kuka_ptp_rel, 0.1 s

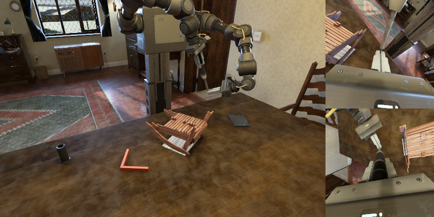R joints 113 12 -107 111 -49 10 -16, 466 22 404, 5 36 -93, 50 -81 -29, 31. L joints 82 13 -128 56 -42 80 -154, 481 95 234, -69 -60 -40, -71 66 25, 2. Torso joints 870. Base. Camera 1287 -552 657, -81 34 -47, 40 92 -2

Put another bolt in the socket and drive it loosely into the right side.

R: GRIP(0.0)
L: PTP_REL {A1 0.11, A2 0.17, A3 0.27, A4 0.43, A5 -0.14, A6 -0.29, A7 0.09}
L: GRIP(0.0)
